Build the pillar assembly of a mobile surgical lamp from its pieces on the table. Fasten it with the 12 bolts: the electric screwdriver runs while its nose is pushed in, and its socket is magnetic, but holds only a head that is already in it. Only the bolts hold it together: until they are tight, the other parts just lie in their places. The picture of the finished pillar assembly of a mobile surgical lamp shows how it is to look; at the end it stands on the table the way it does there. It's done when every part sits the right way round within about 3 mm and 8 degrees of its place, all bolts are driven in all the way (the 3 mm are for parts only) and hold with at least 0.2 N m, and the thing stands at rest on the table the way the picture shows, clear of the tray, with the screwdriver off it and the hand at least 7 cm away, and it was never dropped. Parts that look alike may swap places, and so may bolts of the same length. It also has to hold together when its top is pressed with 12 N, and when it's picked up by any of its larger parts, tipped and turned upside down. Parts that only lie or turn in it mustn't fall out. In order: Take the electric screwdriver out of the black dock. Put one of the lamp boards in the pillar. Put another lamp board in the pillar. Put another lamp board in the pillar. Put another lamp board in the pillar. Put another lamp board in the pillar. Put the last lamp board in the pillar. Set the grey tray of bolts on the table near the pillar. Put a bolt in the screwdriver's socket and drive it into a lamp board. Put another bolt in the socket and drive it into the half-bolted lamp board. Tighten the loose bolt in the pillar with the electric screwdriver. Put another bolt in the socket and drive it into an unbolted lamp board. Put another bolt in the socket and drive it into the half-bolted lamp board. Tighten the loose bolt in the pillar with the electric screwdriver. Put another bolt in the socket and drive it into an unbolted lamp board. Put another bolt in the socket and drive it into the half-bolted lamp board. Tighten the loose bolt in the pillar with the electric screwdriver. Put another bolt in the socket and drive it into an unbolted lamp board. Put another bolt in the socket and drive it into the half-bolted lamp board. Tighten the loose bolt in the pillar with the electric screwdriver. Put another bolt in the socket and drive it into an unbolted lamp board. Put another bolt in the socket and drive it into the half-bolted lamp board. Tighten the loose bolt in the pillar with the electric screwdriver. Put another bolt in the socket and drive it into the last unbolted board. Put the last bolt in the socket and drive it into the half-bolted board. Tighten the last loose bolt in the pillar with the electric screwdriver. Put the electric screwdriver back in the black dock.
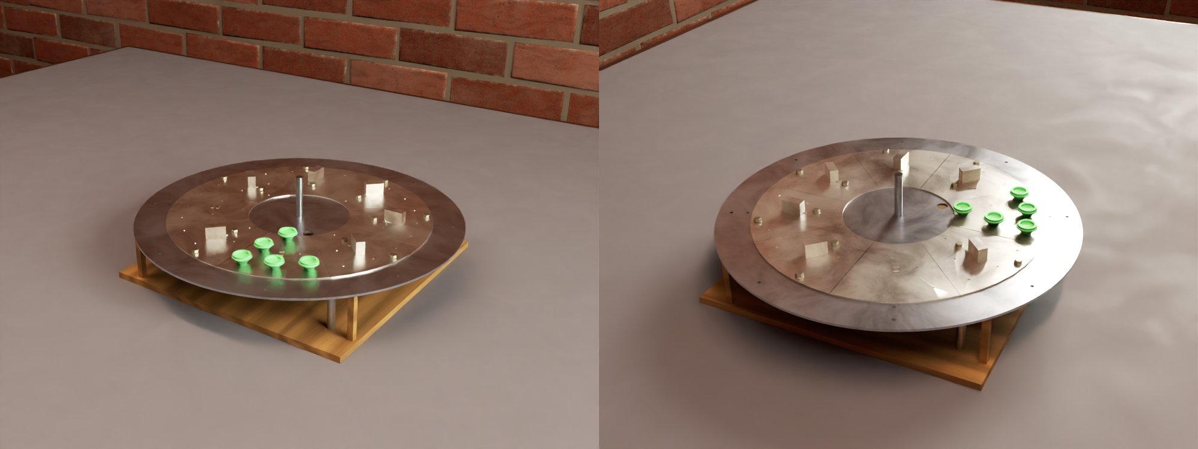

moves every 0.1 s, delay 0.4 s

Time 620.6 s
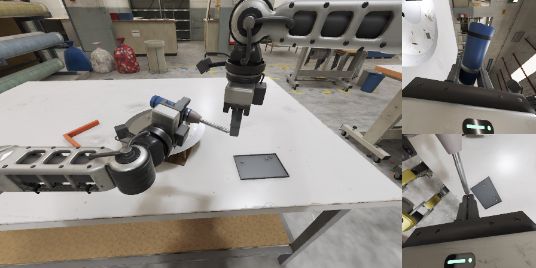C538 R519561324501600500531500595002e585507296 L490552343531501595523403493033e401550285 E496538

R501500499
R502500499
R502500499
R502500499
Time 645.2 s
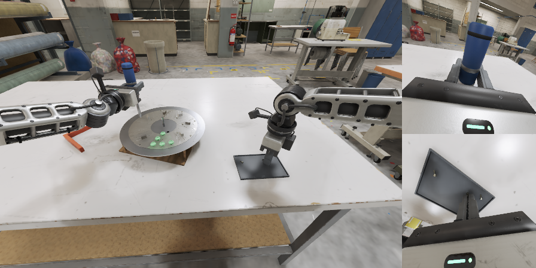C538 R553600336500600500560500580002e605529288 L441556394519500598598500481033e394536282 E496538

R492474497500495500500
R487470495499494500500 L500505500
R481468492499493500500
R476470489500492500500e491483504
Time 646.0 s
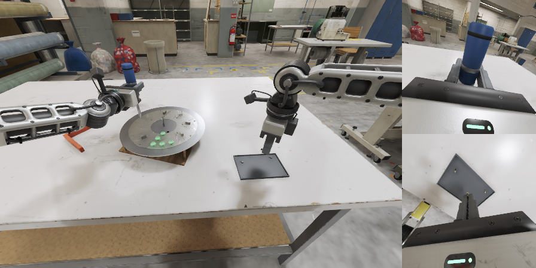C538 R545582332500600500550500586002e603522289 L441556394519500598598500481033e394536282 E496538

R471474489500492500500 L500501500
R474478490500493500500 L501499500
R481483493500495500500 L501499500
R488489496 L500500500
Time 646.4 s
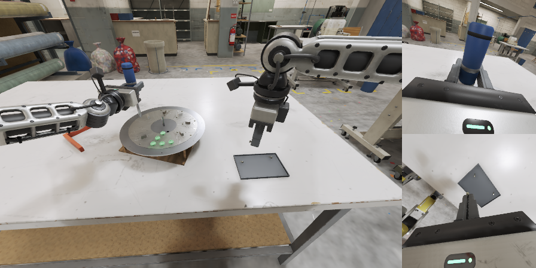C538 R532569327499600500539500592002e596515292 L441556394519500598598500481033e394535282 E496538

R495495498500499500500
hold
hold
R500500500
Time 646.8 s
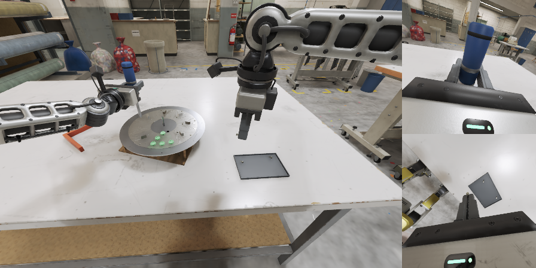C538 R524562323500600500532500595002e590511295 L441555394519500598598500481033e394535282 E496538

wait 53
L500500500
L499501500500500498500
L497502500499500497500
L494502501499500495500e498501499
L492503502498500493500
L491503502498500492500
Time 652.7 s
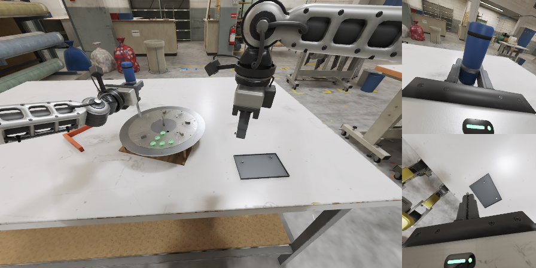C538 R524562323500600500531500595002e590511295 L441555394519500598598500481033e394535282 E496538

L491503502498500491500
L491503502499500491500
L491504502498500491500
L490504502498500491500
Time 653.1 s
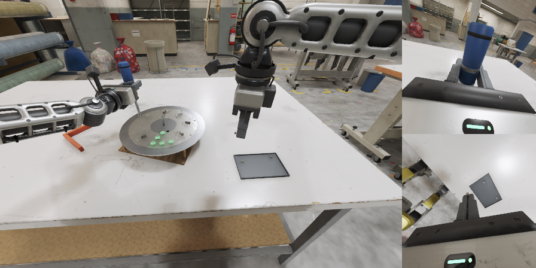C538 R524561323500600500531500595002e590511295 L438555395519500598598491481033e393536281 E496538

L490505502498500491500
L490505502498500491500
L491505502498500492500
L493504502499500493500
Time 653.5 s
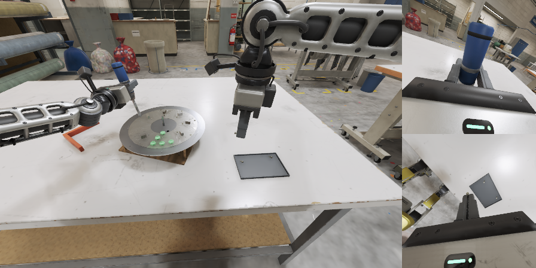C538 R524561323500600500531500595002e590511295 L434556396519500598596478481033e391539279 E496538

L495503502499500495500
L497500501
L499497500500499499500
L500489500
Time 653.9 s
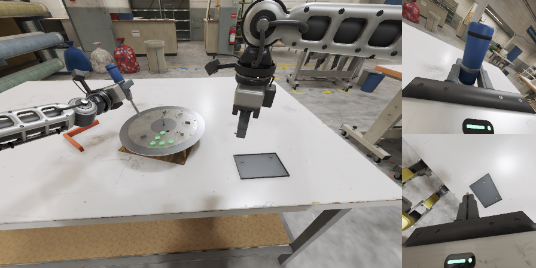C538 R524561323500600500531500595002e590511295 L430557396520500598592466482033e390542278 E496538

L501481499500500499500
L504476496500501498500
L508477492499501496500
L515482486498501493500
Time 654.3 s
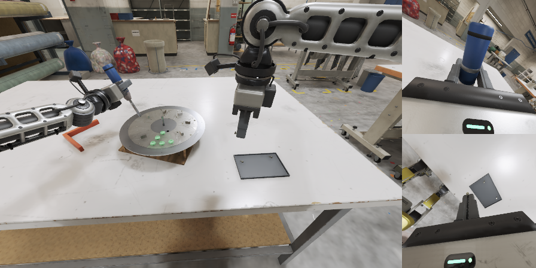C538 R524561323500600500531500595002e590511294 L429557397519501598591462483033e390541278 E496538

L522488479498501490500
L529495473497501486500e495493494
L534500469496502484500
L536502467496503483500
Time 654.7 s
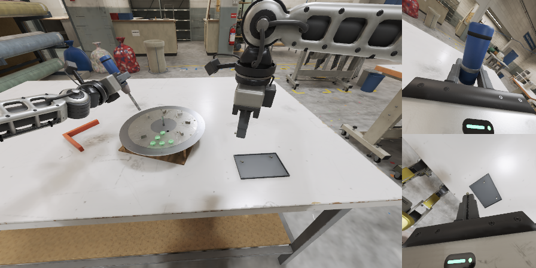C538 R524561323500600500531500595002e590511294 L432548394520501598589458482033e389534276 E496538

L535503467495503482500
L535502467495502482500
L537502467496502482500
L537503466496503483500e504508505
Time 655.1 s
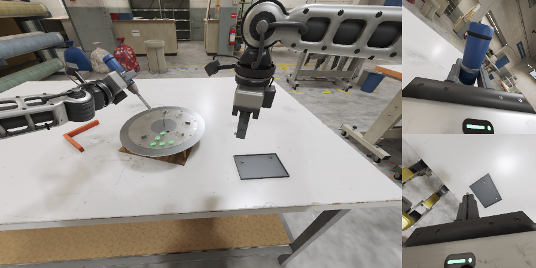C538 R524562323500600500531500595002e590511295 L445547382522502597578440483033e386534274 E496538

Re500499499 L536503466496503483500
L536502465495502483500
L536500464496502482500
L535505467496502484500
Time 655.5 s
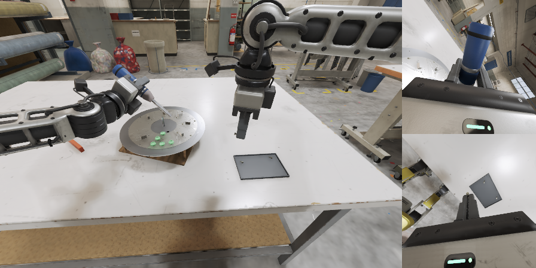C538 R524562323500600500531500595002e590512294 L459548368526502597559420486033e387538274 E496538

L532504472497502486500
L529503478498502490500
L526504483498501493500
L522504489
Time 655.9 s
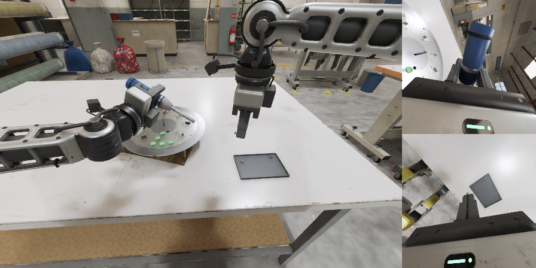C538 R524561323500600500531500595002e590511294 L474550353529502596537407491033e391542279 E496538

L517503494
L511502497
L507501498
hold
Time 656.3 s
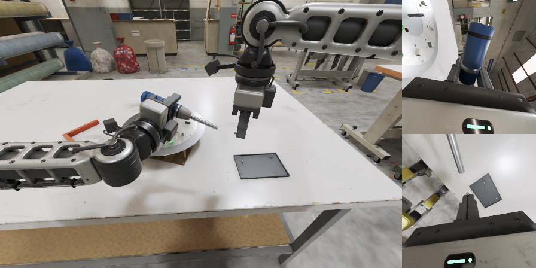C538 R524561323500600500531500595002e590511294 L486551344531501595524403493033e399548284 E496538

L501500500
hold
hold
hold
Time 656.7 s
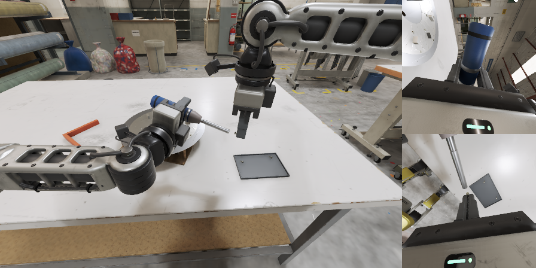C538 R524561323500600500531500595002e590511294 L491552342531501595524403493033e402549286 E496538

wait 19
R499500500
R497500501
R495501501
R494500501
R494499501
R495498501
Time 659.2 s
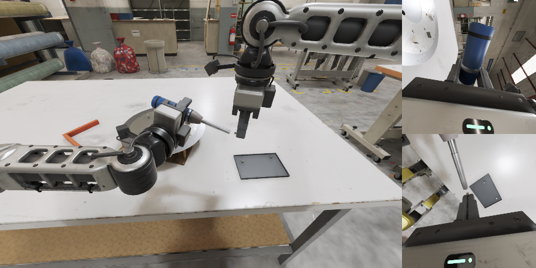C538 R523561323500600500531500595002e589510295 L491552343531501595524403493033e402549286 E496538

R497499501
R497499501
R496499501
R495498501
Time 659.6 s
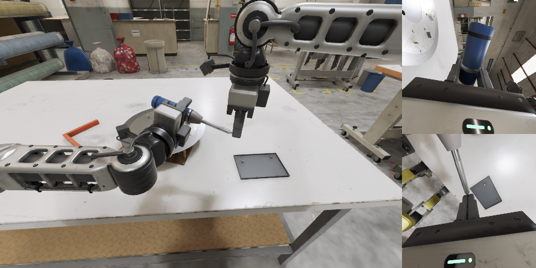C538 R521561324500600500531500595002e587510296 L491552343531501595524403493033e402549286 E496538

R495498501
R495497501
R494497501
hold
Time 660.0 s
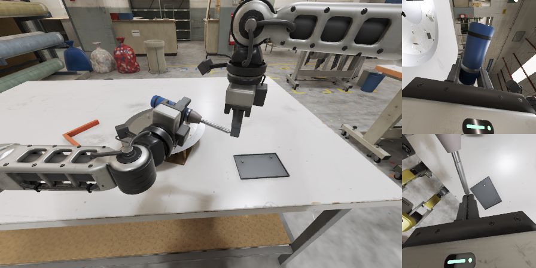C538 R520561324501600500532500595002e586510296 L490552343531501595524403493033e401549286 E496538

R496499501
hold
R499499500
R501499499 L503500498500501499500
